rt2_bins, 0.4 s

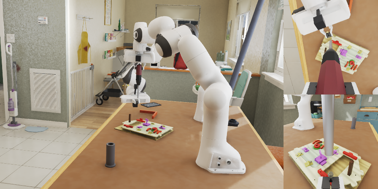R 521 -185 129, -34 94 -10, 94 34 0, 2. L 512 -165 367, 0 0 -100, -100 0 0, 34. Camera 208 1623 590, 15 -96 -22, -99 -16 4

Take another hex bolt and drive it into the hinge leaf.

0 128 127 128 130 128 128 255 131 120 128 128 128 128 255
